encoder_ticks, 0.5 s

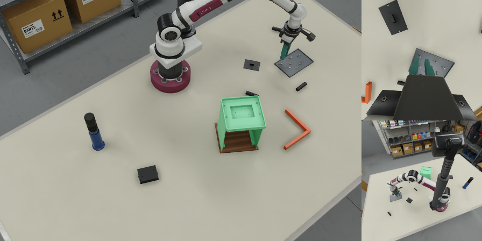R joints -61 51 78 -16 59 -149, 233 429 818, 0 0 -100, -26 97 0, 15. Camera 899 -643 2135, -43 33 -84, 61 79 0
1349,2629,2940,1871,2719,348,15

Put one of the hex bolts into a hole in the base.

1254,2669,2900,1581,2756,627,14
